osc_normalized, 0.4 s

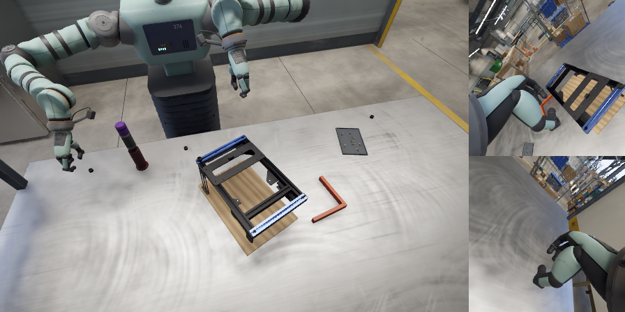R 553 -351 156, 1 0 -100, 97 -26 1, 17, tips 14 19 91, 14 60 91, 6 36 62. L 559 178 335, 4 -2 -100, -97 -23 -3, 14, tips 14 -21 91, 14 -58 92, 6 -37 62. Base. Camera 1114 65 744, -63 10 -77, 20 98 -4

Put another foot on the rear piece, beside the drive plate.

[-0.299, -0.301, -0.334, 0.000, 0.000, 0.000, 0.59, 0.000, 0.000, 0.000, 0.000, 0.000, 0.000, 0.000, 0.000, 0.000, -0.137, 0.223, -0.112, 0.014, 0.018, -0.202, 0.62, 0.000, 0.000, 0.000, 0.000, -0.011, 0.001, 0.000, 0.000, 0.000, 0.000, 0.000, 0.000]
